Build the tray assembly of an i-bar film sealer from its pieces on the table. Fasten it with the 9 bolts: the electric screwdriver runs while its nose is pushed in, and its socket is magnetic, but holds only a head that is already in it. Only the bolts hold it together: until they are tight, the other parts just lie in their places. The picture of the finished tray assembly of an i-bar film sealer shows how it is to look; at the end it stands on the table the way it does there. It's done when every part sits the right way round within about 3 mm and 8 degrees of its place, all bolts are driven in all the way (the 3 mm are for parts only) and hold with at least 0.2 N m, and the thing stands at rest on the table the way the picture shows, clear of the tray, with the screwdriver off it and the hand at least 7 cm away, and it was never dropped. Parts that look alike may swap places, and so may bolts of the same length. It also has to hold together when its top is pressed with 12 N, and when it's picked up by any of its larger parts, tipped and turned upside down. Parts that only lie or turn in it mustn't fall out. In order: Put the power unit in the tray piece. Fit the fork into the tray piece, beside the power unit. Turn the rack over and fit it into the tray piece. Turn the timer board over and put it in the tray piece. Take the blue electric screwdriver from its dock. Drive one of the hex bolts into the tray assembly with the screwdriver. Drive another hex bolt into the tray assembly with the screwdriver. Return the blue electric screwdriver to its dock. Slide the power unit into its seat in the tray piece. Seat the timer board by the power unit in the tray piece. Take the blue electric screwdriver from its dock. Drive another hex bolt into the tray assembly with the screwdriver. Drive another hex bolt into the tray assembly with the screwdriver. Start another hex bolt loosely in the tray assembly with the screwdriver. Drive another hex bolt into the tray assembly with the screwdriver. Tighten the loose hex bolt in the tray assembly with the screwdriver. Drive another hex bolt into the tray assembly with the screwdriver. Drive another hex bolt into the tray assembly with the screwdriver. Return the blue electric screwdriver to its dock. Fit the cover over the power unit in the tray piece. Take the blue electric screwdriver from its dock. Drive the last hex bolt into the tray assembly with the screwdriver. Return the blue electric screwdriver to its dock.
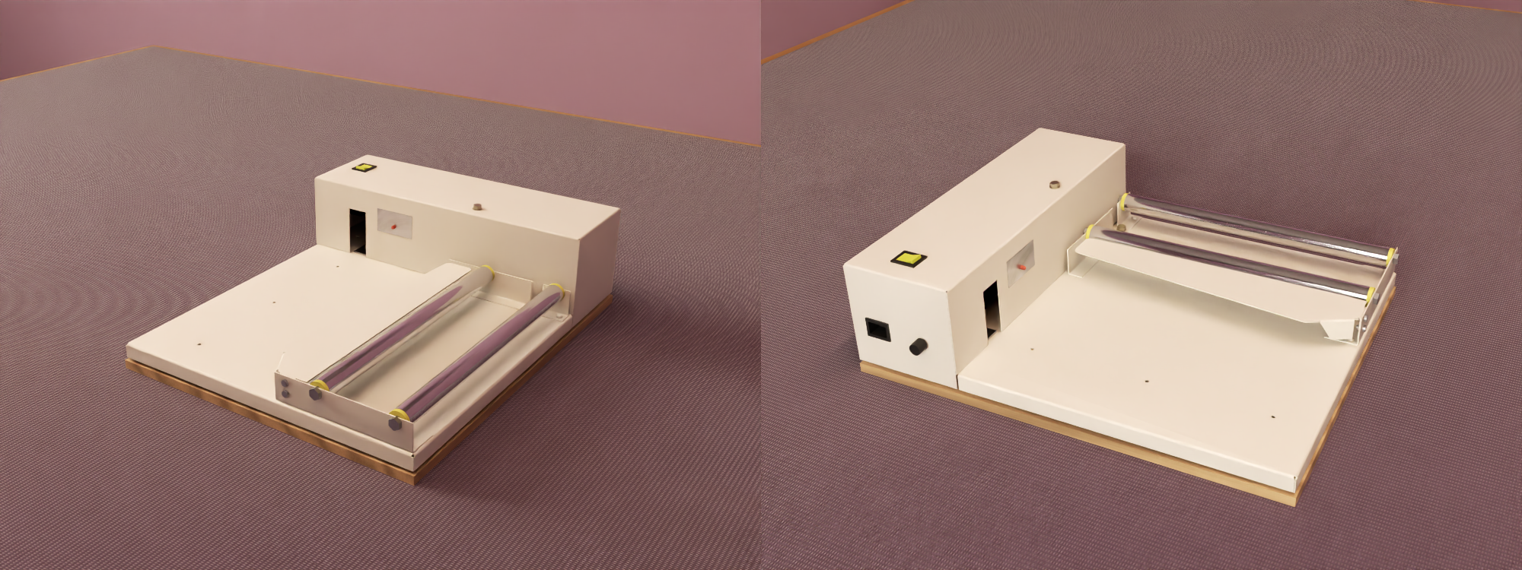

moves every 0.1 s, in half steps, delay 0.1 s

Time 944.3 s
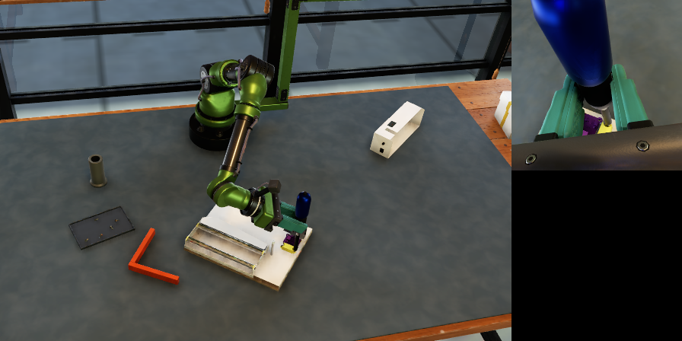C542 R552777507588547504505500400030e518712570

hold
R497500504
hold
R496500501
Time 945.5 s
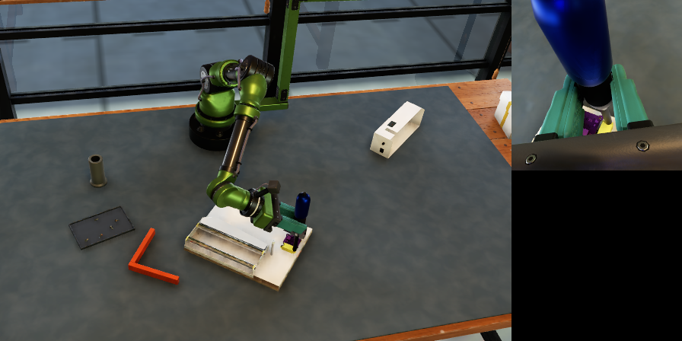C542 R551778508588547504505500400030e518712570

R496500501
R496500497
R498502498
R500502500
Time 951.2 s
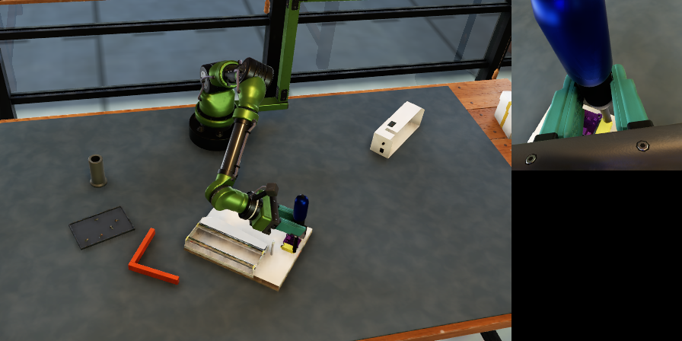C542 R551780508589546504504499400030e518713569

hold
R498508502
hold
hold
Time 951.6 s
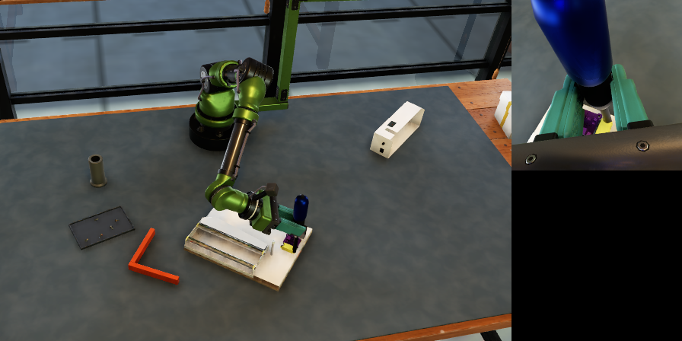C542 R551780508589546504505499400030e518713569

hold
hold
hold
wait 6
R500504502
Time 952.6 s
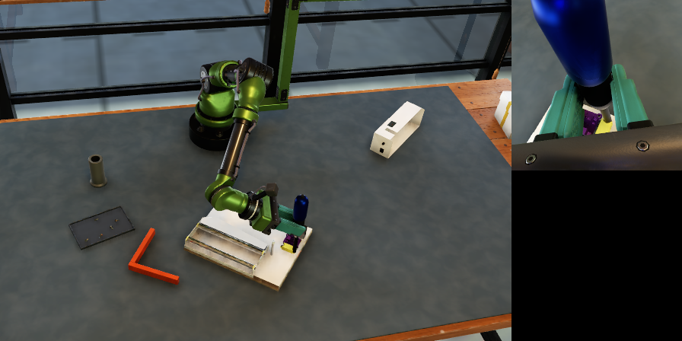C542 R551780508589546504505499400030e518713569

R500500502
R500500502
R500500502
hold
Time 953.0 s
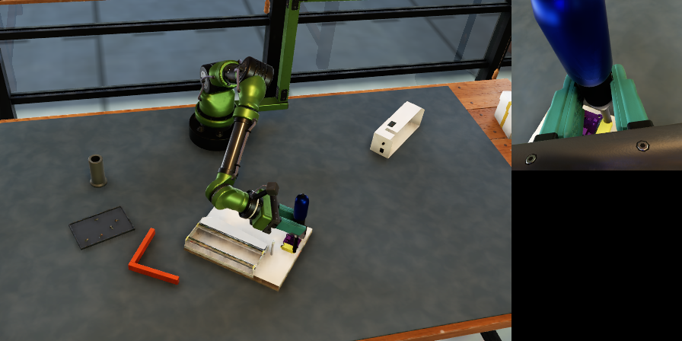C542 R551780508588546504505499400030e518713569

hold
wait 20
R500498500
R500496500
R500494500
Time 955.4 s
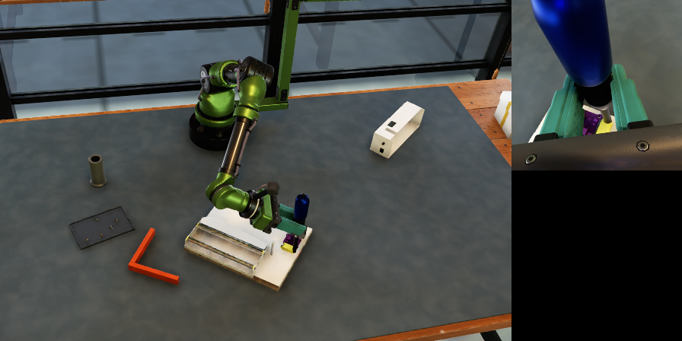C542 R551780508588547504505499400030e518712570

R500490500
R500488500
R500486500e506498503
R500490498
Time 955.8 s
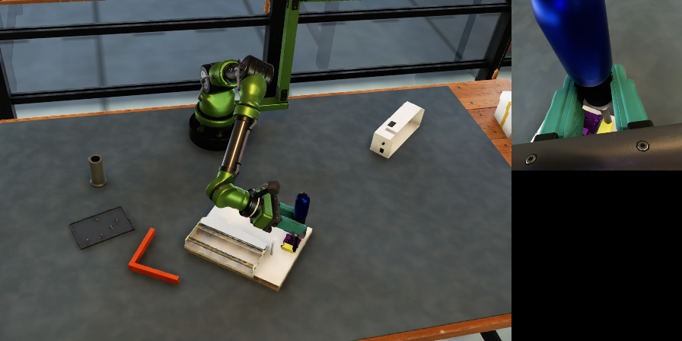C542 R551778508588547504505500400030e519712570

R500492498
hold
R500496500
hold
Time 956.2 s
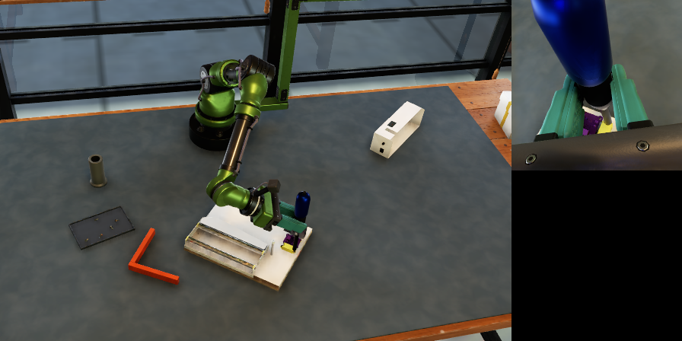C542 R551777508588547504505500400030e519712570

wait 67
R500492500
R500484500
R498472502
R493462503500502502500
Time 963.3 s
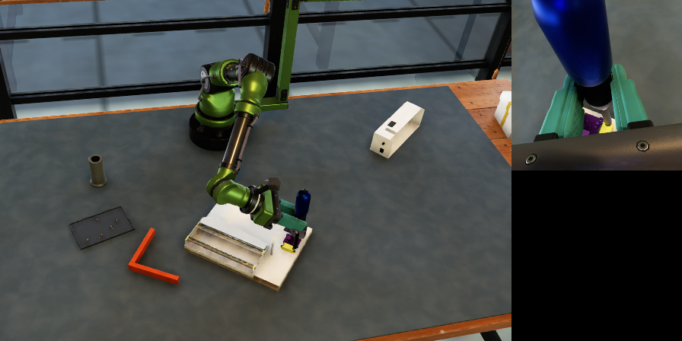C542 R551774508588547504505500400030e518710571

R479458503503506507500
R463460507505512509500
R444464510506518513500
R427472514509524520500
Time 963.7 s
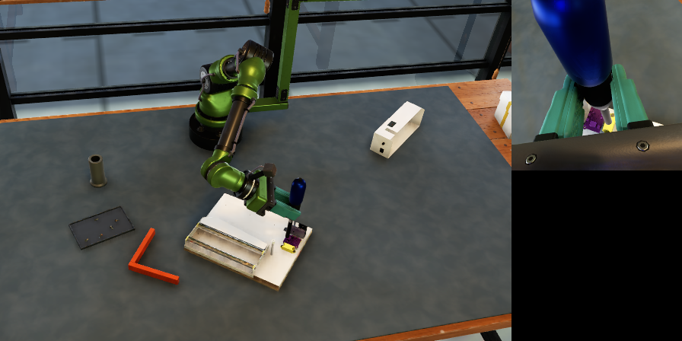C542 R543766509584554498495503400030e517703578

R415480514509530521500
R409484517507534519500e498466540
R405488517507536519500
R405492515507536519500
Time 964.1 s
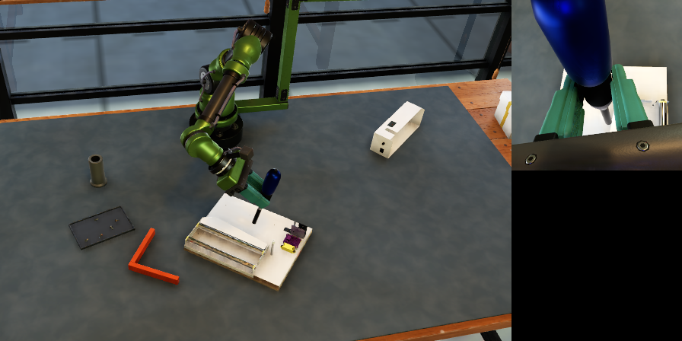C542 R523762513572566481469506405030e516695587

R403494514506538517500
R403496514502540514500
R405496517500540512500
R405498517499540510500
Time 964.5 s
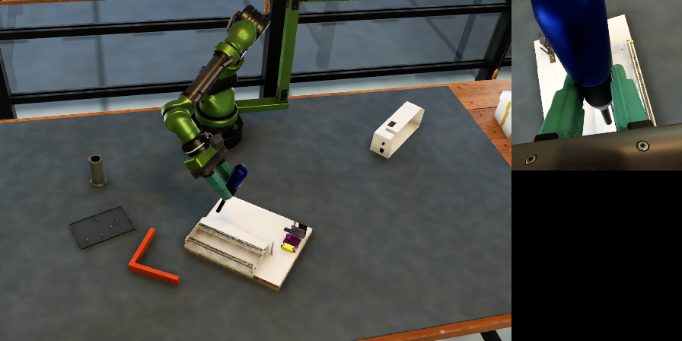C542 R502761516556574463442504419030e514690594

R405502517497540510500e501492518
R404504519495540507500
R404506519493540505500
R402508518492542503500
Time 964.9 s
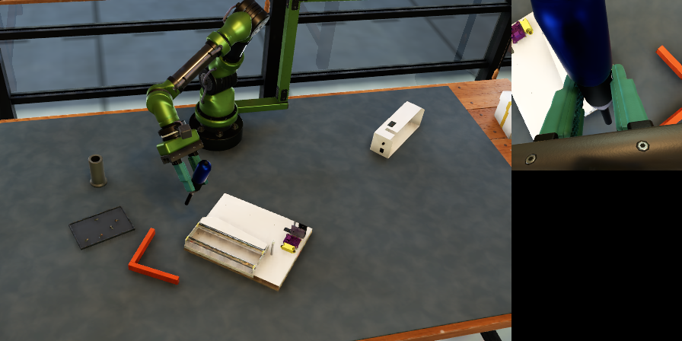C542 R481762520538575446420497441030e513688597

R402510518488542500500
R402510520486540500500
R402510520484538500500e483506479
R404512519484538498500
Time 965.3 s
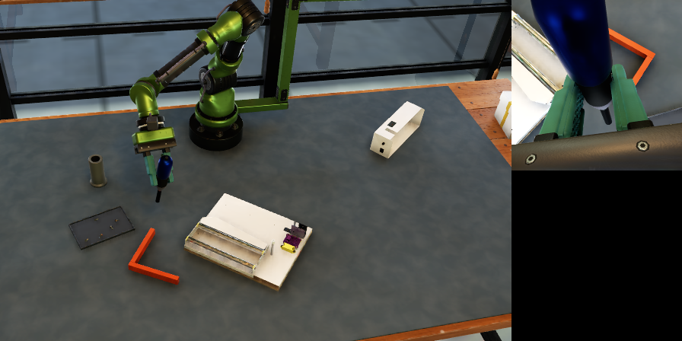C542 R459765524519568429405493468030e509688594

R406514519482536495500
R407516517479534493500
R413520516479532493500
R423524513481528493500
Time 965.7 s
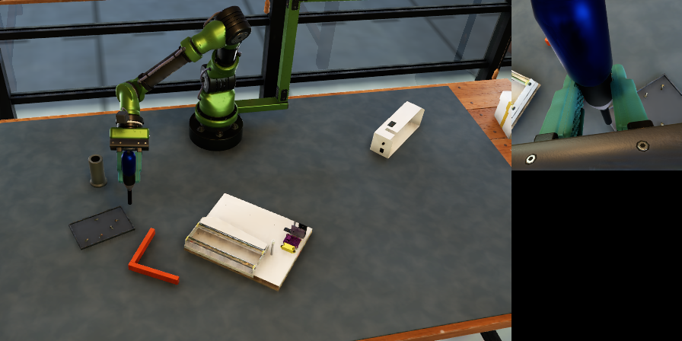C542 R438769528501557418400496495030e500692586

R440528512483522494500
R456530510486514496500
R473528506492508497500
R487524504496504497500
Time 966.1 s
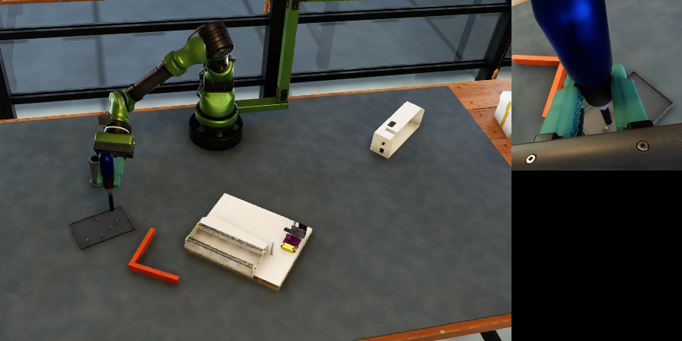C542 R428775530493548413400500507030e491697579

R498516502
hold
hold
hold
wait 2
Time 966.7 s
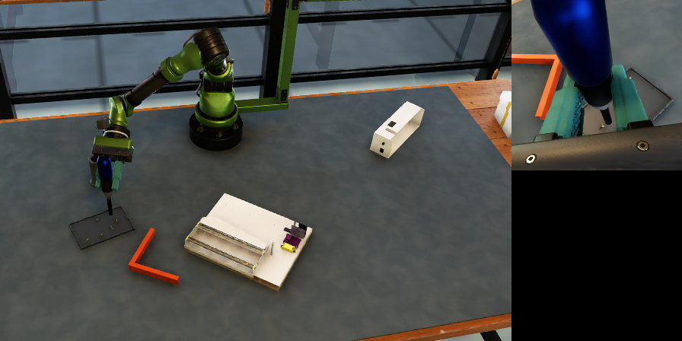C542 R428777530493548412400500508030e490699577

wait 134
R502504500
R508510497e508510489
R512514498
R514518498
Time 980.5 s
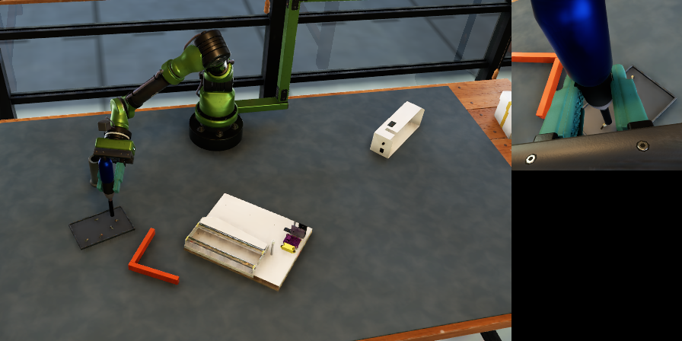C542 R429779530493548412400500508030e491700575

R512516498
R506512499
R504508501
R500506502
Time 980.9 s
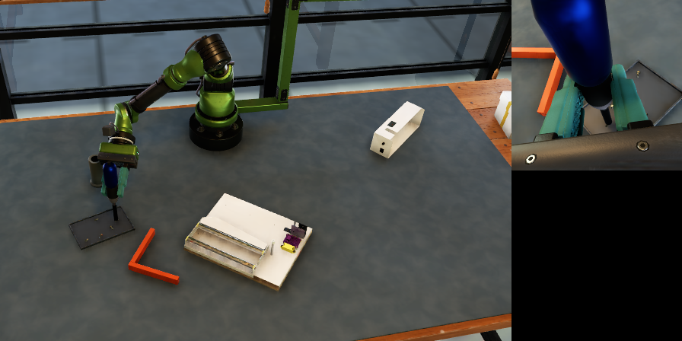C542 R431782529493548412400500508030e491702574

hold
R500504502
R499504506500498502500
R500504512500494502500
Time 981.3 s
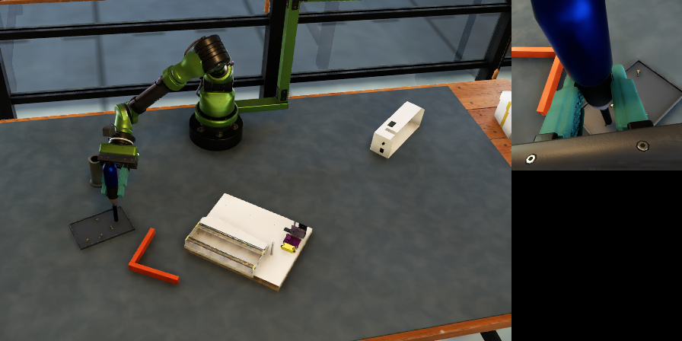C542 R431783530494547412400500507030e490702574

R499504518502488500500
R499504522502484500500
R498504526502482500500
R498504528502482500500
